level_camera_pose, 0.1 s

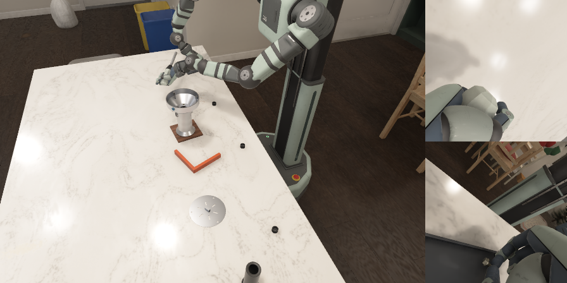R -86 847 1434, 3 100 -6, 99 -4 -16, 0, tips 15 34 89, 16 45 90, 6 38 53, -8 36 47. L -275 741 1175, -100 -6 1, 6 -98 -18, 0, tips 31 -52 87, 17 -30 65, 5 -27 61, -7 -24 58. Base. Camera 1613, 0 70 71, 100 1 0
R479712608503600494599496484000t500500500i500500500m500500500r500500500 L431685544400494501506402482000t500500500i500500500m500500500r500500500 B500500500

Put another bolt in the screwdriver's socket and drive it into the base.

R478710608t501508496i501492496m500500501r500499501 L431685544400494500506402482000t497489493i501494478m500490485r499490483
